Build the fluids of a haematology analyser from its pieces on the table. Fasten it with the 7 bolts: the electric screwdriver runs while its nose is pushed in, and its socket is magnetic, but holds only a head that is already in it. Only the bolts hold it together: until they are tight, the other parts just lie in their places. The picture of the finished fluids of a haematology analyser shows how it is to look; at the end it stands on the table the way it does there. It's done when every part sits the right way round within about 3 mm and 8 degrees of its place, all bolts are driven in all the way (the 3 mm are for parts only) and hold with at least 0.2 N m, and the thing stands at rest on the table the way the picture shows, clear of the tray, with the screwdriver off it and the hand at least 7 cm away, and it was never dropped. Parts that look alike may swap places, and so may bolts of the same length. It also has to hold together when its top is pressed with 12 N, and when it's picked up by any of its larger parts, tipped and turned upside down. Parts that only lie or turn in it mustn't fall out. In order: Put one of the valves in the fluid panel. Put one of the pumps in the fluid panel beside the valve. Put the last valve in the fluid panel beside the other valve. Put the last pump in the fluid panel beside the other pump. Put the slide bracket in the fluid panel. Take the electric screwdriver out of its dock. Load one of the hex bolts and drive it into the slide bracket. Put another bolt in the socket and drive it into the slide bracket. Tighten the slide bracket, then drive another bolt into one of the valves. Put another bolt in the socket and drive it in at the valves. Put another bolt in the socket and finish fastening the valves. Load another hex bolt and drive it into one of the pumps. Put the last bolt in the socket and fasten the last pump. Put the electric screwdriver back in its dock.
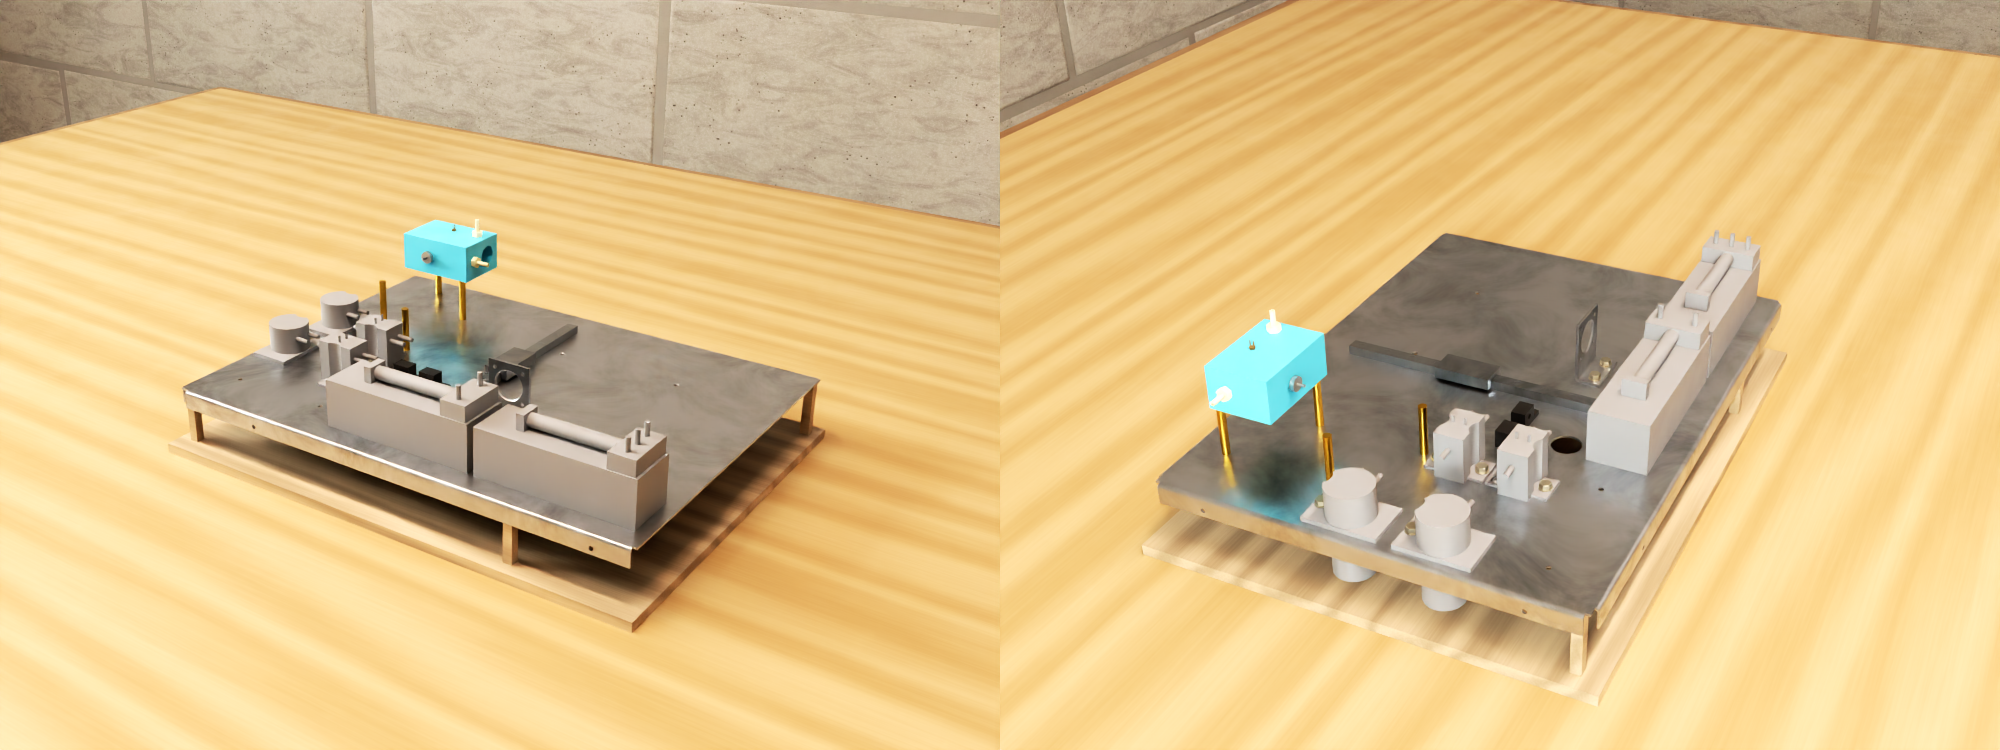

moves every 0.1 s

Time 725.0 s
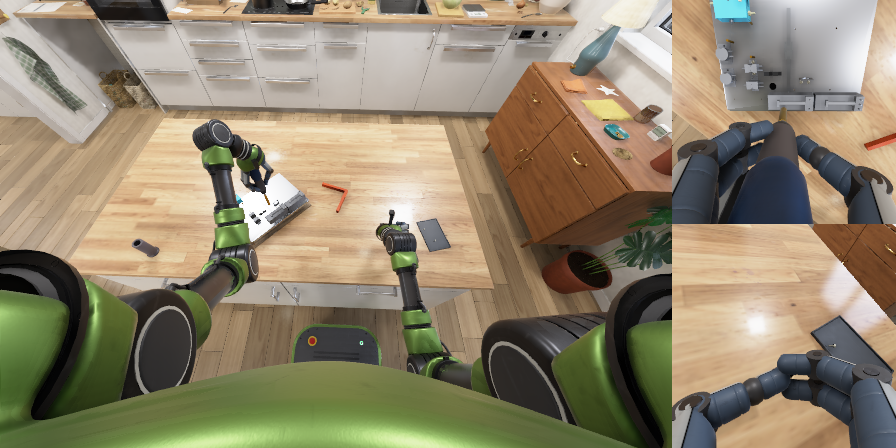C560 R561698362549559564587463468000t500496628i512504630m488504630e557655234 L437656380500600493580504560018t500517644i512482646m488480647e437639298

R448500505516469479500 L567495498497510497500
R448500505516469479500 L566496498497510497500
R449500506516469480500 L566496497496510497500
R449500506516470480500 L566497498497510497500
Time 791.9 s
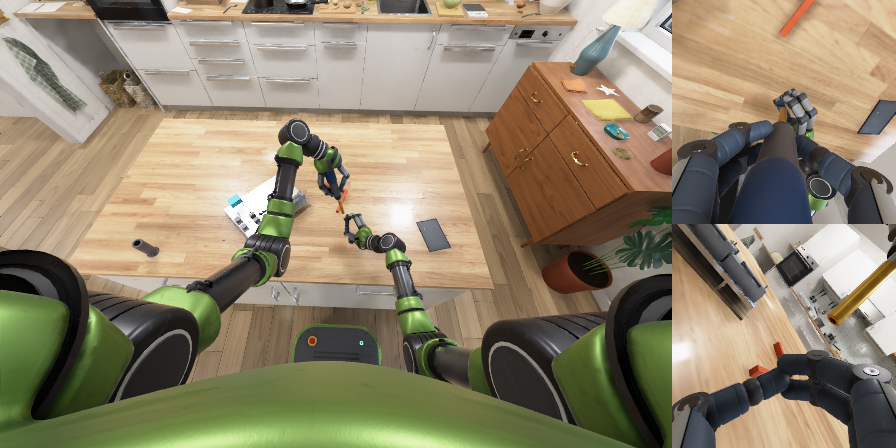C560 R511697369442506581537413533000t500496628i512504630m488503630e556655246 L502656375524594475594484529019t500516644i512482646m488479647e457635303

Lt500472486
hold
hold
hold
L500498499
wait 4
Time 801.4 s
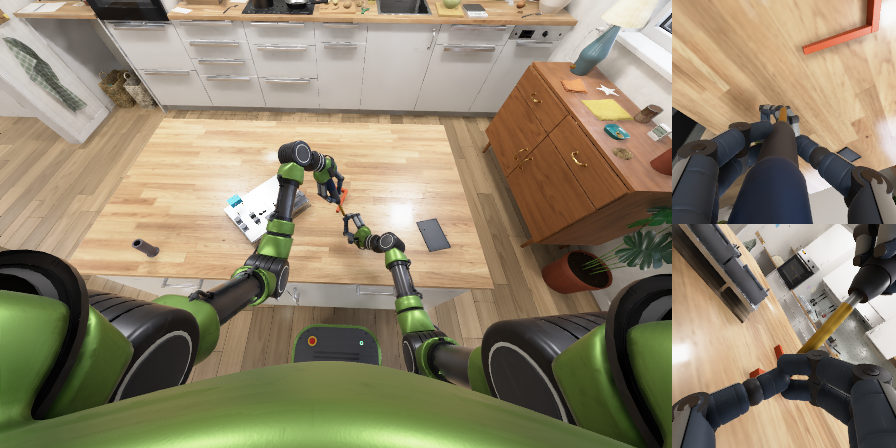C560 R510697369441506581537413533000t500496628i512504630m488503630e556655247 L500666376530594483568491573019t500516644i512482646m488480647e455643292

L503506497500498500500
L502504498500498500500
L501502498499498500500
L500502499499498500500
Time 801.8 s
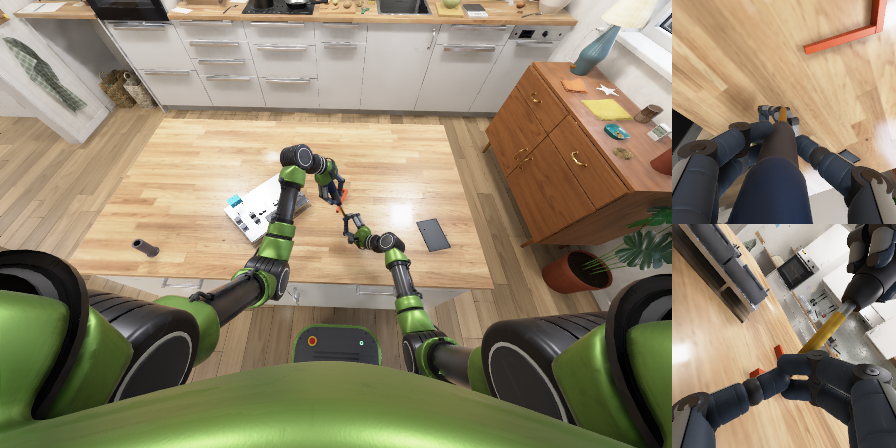C560 R510697369441506581537413533000t500496628i512504630m488503630e556655247 L501668375530594483567492574019t500516644i512482646m488480647e456643291

hold
L500500499
L500499498
hold
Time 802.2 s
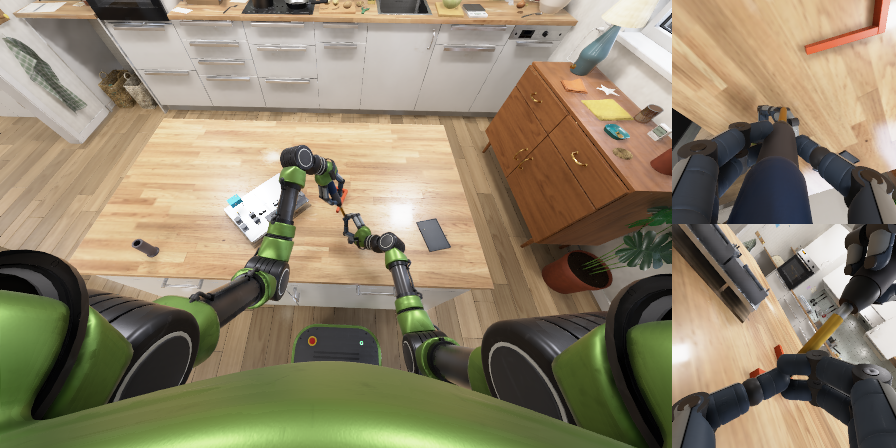C560 R510697369441506581537413533000t500496628i512503630m488503630e556655247 L501669375531594483566492575019t500517644i512482646m488480647e456643290

L501499498
hold
hold
hold
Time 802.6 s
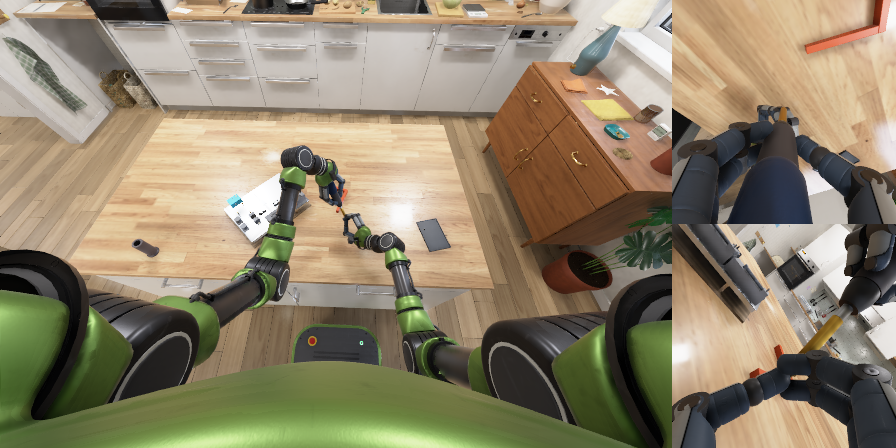C560 R510697369441506581537413533000t500496627i512503630m488503630e556655247 L502669375531594483566492575019t500517644i512482646m488480647e456643290

Rt500501500i500499500m500499500 L501498499
Rt500502499m500499499
Rt500503499i500498499m500498499
Rt500502499m500499499 L500499499
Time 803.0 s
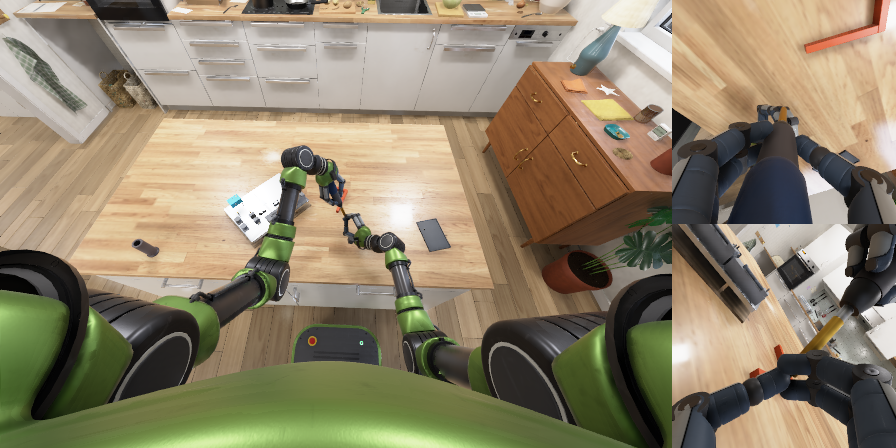C560 R510697369441506581537413533000t500496628i512504630m488503630e556655247 L502669375531594483566492575019t500517644i512482646m488480647e456643290

Rt500501500i500499499
hold
Rt500502499i500498499 L500499499
Rm500498499
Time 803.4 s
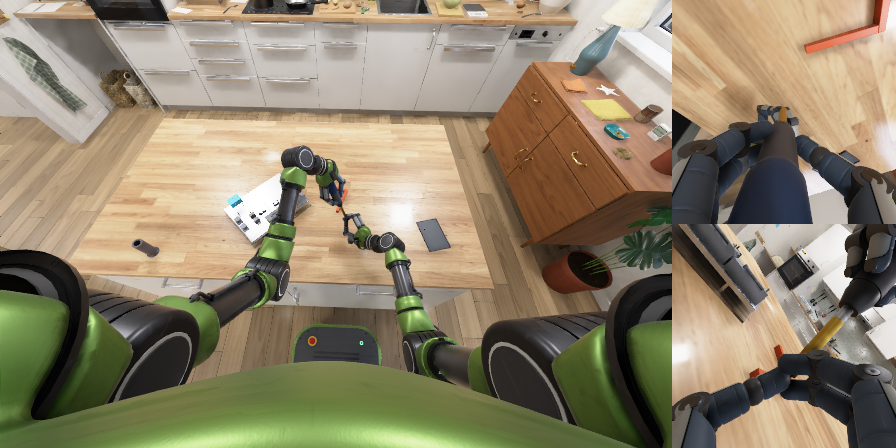C560 R510697369441506581537413533000t500496628i512504630m488503630e556655247 L502669375531594483566492575019t500516644i512482646m488480647e456643290

L499500499
Rt500503499i500497499
Rt500502499i500498499m500499499
hold
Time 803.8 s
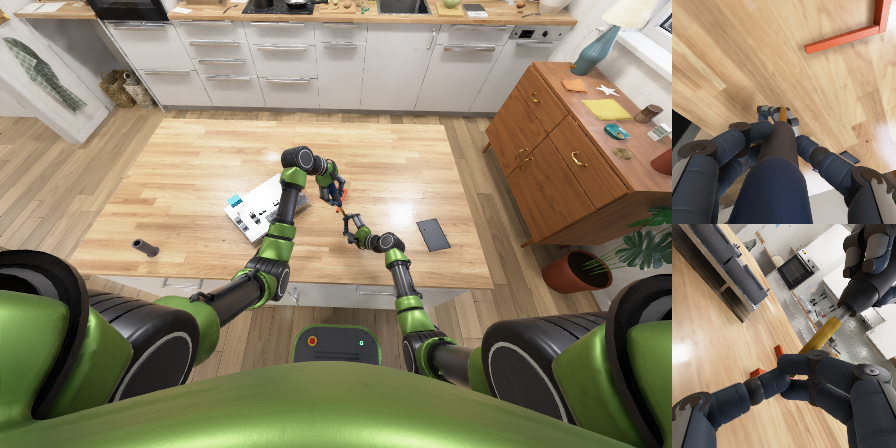C560 R510697369441506581537413533000t500496628i512504630m488503630e556655247 L502669375531594483566492575019t500516644i512482646m488480647e456643290

Rt500502499m500498499
L499497499
L498494499
L497491500
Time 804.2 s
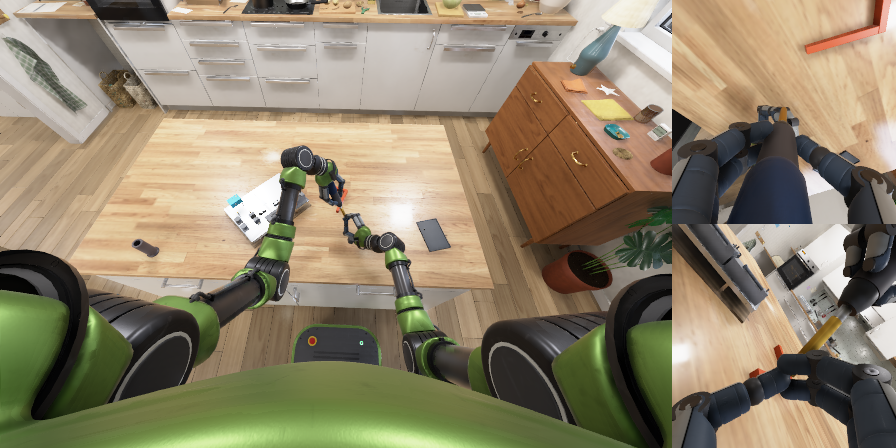C560 R510697369441505581537413533000t500496628i512504630m488503630e556655247 L501669375531594483566492575019t500517644i512482646m488480647e456643290

L496488500
Rt500501500i500499500m500500499 L496483500501500501500
Rm500501500 L496478499502500502500
L499473497504501504500
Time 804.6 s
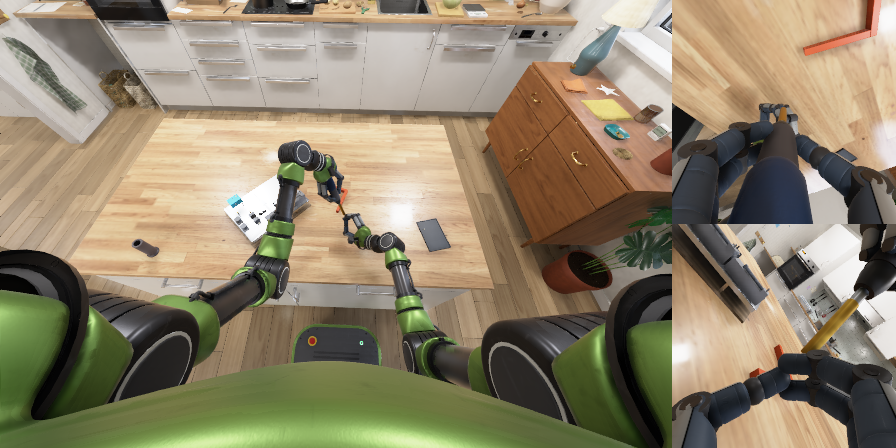C560 R510697369441506581537413533000t500496629i512504631m488502630e556655247 L500663375529594484566492575019t500517644i512482646m488480647e456643291

Ri500498499 L502469494505502505500
L504468492506502506500
L504469492506502506500
L503473493505502505500
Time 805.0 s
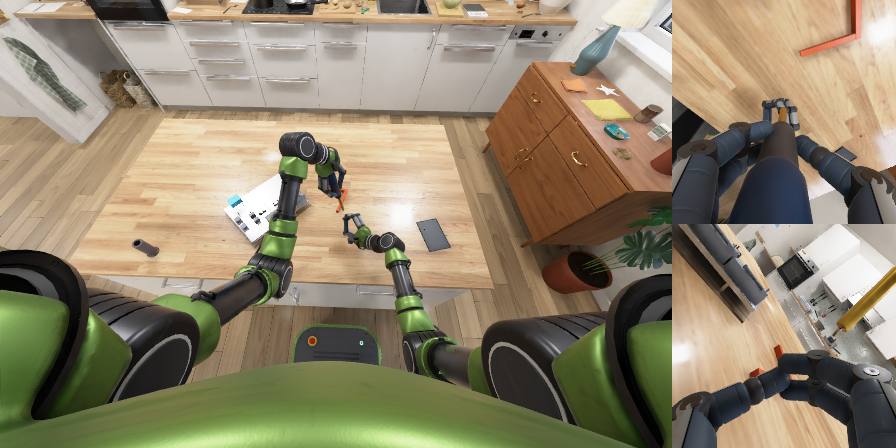C560 R510697369441506581537413533000t500496629i512504631m488502630e556655247 L501653374523597491568491573019t500517644i512482646m488480647e458642292

L502478494504502504500
L502486496
hold
hold
